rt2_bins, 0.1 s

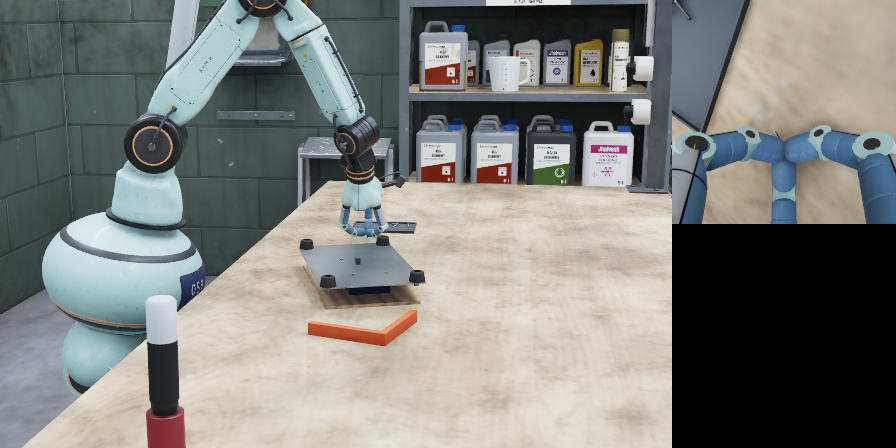R 369 189 775, 2 39 -92, -4 -92 -39, 0, tips 0 -8 133, 7 4 132, -7 4 132. Base. Camera 685 -1849 1244, -18 96 -21, 98 18 -1

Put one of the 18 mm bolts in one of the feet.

0 128 128 128 128 128 128 254 128 128 128 128 128 128 128 128 128 128 128 128
